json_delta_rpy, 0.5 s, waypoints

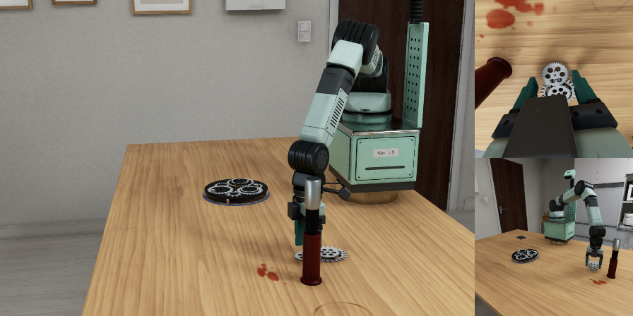R 301 432 32, 0 0 -100, 15 -99 0, 70. Camera 613 1656 594, -11 -96 -26, -99 12 -2

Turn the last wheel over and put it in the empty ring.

{"arm": {"position": {"x": 1.8, "y": -1.9, "z": -15.7}, "rotation": {"roll": 0.1, "pitch": 0.0, "yaw": 0.0}}}
